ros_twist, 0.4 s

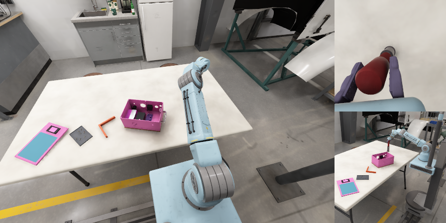R 786 -274 944, 44 -8 -89, -17 -98 1, 48. Base. Camera 14 165 1568, 61 -16 -78, -25 -97 0

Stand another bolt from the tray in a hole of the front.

twist: {linear: {x: -0.022, y: 0.004, z: 0.074}, angular: {x: 0.00, y: 0.00, z: 0.00}}
gripper: {position: 0.048}
cmd_vel: {linear: {x: 0.000, y: 0.000}, angular: {z: 0.000}}
